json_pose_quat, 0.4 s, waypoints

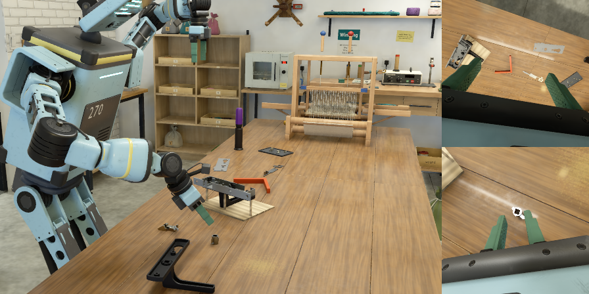R 537 -239 83, 48 32 -82, 56 -83 0, 30. L 344 344 494, 0 0 -100, 0 100 0, 110. Base. Camera 894 -1554 637, -23 94 -24, 97 24 1
{"right": {"position": [0.537, -0.239, 0.083], "rotation": [0.088, -0.912, -0.279, -0.287], "gripper": 0.030}, "left": {"position": [0.344, 0.344, 0.494], "rotation": [0.002, 0.000, -1.000, -0.001], "gripper": 0.110}, "base": [0.000, 0.000, 0.000]}

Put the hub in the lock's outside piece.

{"right": {"position": [0.554, -0.229, 0.030], "rotation": [0.090, -0.910, -0.286, -0.287]}}
